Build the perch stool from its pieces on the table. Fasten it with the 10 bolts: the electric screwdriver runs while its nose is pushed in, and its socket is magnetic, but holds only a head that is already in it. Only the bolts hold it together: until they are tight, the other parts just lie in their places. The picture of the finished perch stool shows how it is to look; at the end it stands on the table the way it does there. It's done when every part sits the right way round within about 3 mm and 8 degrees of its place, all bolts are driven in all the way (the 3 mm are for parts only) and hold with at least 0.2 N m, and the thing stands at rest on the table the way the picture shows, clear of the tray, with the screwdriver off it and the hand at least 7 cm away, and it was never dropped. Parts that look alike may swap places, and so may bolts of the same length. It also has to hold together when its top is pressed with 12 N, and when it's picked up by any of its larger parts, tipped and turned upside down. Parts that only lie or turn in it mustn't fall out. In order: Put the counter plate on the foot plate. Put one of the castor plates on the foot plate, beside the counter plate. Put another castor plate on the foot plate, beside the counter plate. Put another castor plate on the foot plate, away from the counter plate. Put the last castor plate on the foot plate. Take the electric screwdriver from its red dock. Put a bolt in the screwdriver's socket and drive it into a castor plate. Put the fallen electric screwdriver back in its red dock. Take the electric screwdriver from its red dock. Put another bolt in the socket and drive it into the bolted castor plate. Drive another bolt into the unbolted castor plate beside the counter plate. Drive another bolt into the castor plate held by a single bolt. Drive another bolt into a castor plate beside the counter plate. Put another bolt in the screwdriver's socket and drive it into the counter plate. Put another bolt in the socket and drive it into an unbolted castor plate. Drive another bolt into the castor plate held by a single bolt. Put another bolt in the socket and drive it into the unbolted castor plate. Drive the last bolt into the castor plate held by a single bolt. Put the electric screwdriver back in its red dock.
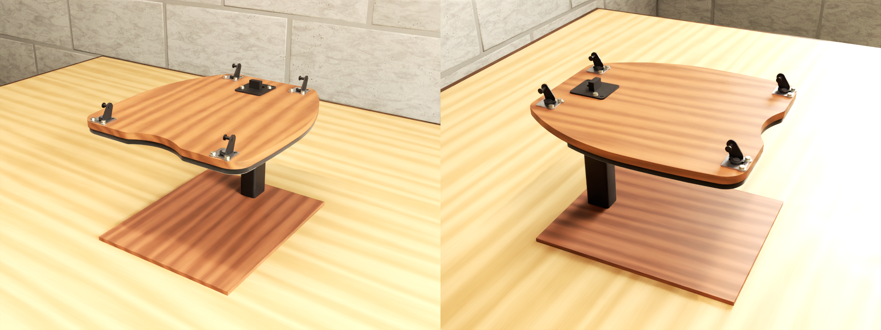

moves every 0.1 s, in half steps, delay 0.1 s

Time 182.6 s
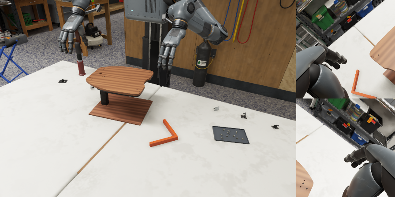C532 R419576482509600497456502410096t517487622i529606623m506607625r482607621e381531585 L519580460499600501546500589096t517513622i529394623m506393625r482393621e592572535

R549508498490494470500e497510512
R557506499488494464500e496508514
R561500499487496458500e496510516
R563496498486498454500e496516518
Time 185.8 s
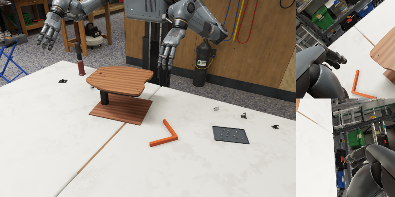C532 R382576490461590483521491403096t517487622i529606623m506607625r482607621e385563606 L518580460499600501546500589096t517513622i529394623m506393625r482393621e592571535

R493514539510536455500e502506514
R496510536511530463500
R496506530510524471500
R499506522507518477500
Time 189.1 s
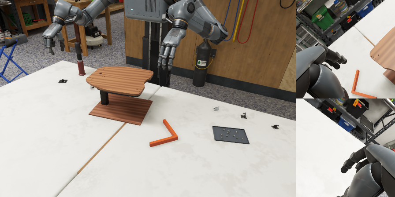C532 R376596518501600500439500421028t517513624i526572625m506544575r487540567e393574625 L519580460499600501546500589096t517513622i529394623m506393625r482393621e592571536

R482556544502536500500t500508500i500495500
R484556544500536500500t500509500
R484556544500536502500t500502499i500494499
R482556544502536502500t501514497i499484495m500500497r500501498e523516525
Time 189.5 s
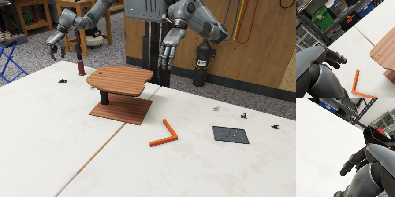C532 R372609527501600500419500441017t517522624i525567625m506544575r487540567e399579632 L518580460499600501546500589096t517513622i529394623m506393625r482393621e592571536

R482556544502536500500t500503500i500501500m500500499r500501500
R482556546500538500500m500500501
R482556546500538500500m500500502r500500501
R482554544500536500500
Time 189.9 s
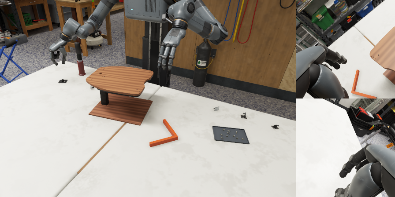C532 R368621538501600500406501466013t517525624i525566625m506544575r487541566e405583636 L518580460499600501546500589096t517513622i529394623m506393625r482393621e592571535

R483554542502536500500
R485552538502536500500
R488548535500536500500e520512500
R490542533500536502500
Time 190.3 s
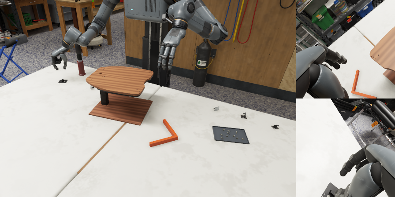C532 R364632547501600500400501494014t517525624i525567625m506544575r487541566e411586637 L518580460499600501546500589096t517513622i529394623m506393625r482393621e592571536

R490536529500536502500
R491532525500536500500
R493526521502532500500
R494520517502526500500
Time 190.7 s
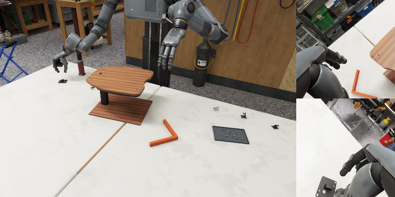C532 R362640553500600500402500520014t517525624i525567625m506544575r487541566e415590635 L519580460499600501546500589096t517513622i529394623m506393625r482393621e592571536

R497514512500516500500
hold
hold
hold
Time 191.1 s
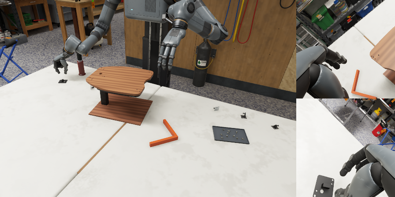C532 R361642554500600500404500527014t517525624i525567625m506544575r487541566e416590634 L519580460499600501546500589096t517513622i529394623m506393625r482393621e592571536

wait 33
Rt500503500i500499500
R498508498t500506500i500494500
R497518492
R496528487t500511497i499489497m500500499r500500499
